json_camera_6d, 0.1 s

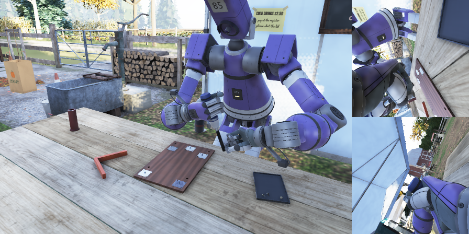R 164 -64 777, 92 -38 -12, -1 28 -96, 0, tips 35 64 103, 21 38 68, 6 37 67, -9 33 62. L 163 109 829, -87 38 30, -21 26 -94, 0, tips 19 -42 106, 19 -52 107, 7 -44 66, -10 -41 59. Base. Camera 498, 0 -94 -35
{"right": {"position": [0.164, -0.064, 0.777], "rotation": [-0.398, -0.881, -0.257, -0.006, 0.282, -0.959], "gripper": 0.000, "thumb": [0.035, 0.064, 0.103], "index": [0.021, 0.038, 0.068], "middle": [0.006, 0.037, 0.067], "ring": [-0.009, 0.033, 0.062]}, "left": {"position": [0.163, 0.109, 0.829], "rotation": [0.434, 0.889, 0.144, -0.215, 0.257, -0.942], "gripper": 0.000, "thumb": [0.019, -0.042, 0.106], "index": [0.019, -0.052, 0.107], "middle": [0.007, -0.044, 0.066], "ring": [-0.010, -0.041, 0.059]}, "base": [0.000, 0.000, 0.000]}

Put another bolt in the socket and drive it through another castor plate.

{"right": {"position": [0.166, -0.066, 0.777], "rotation": [-0.417, -0.874, -0.247, -0.004, 0.274, -0.962], "gripper": 0.000, "thumb": [0.035, 0.066, 0.102], "index": [0.022, 0.044, 0.057], "middle": [0.006, 0.044, 0.058], "ring": [-0.011, 0.044, 0.055]}, "left": {"position": [0.167, 0.114, 0.831], "rotation": [0.434, 0.889, 0.144, -0.214, 0.257, -0.942], "gripper": 0.000, "thumb": [0.018, -0.045, 0.104], "index": [0.019, -0.049, 0.106], "middle": [0.007, -0.044, 0.066], "ring": [-0.010, -0.041, 0.059]}, "base": [0.000, 0.000, 0.000]}
